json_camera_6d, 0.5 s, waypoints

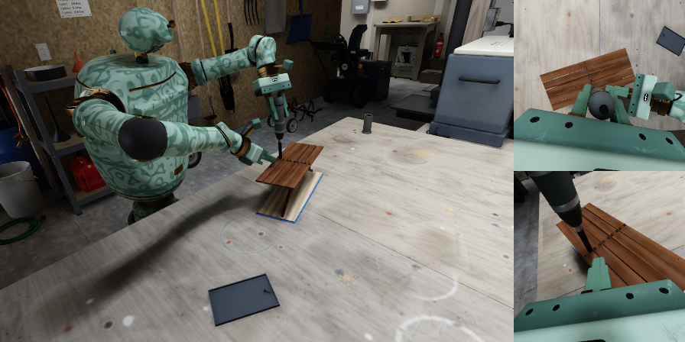R 50 -40 1002, 73 27 63, 53 38 -76, 0. L 74 -179 964, 28 95 13, -84 31 -44, 31. Base. Camera 601, -6 -87 -48
{"right": {"position": [0.050, -0.040, 1.002], "rotation": [0.441, -0.888, -0.132, 0.527, 0.375, -0.762], "gripper": 0.000}, "left": {"position": [0.074, -0.179, 0.964], "rotation": [0.458, -0.011, -0.889, -0.844, 0.308, -0.439], "gripper": 0.031}, "base": [0.000, 0.000, 0.000]}

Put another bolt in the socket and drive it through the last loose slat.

{"right": {"position": [0.050, -0.040, 1.002], "rotation": [0.439, -0.888, -0.133, 0.528, 0.375, -0.762], "gripper": 0.000}, "left": {"position": [0.076, -0.179, 0.963], "rotation": [0.462, -0.004, -0.887, -0.844, 0.304, -0.441], "gripper": 0.000}, "base": [0.000, 0.000, 0.000]}
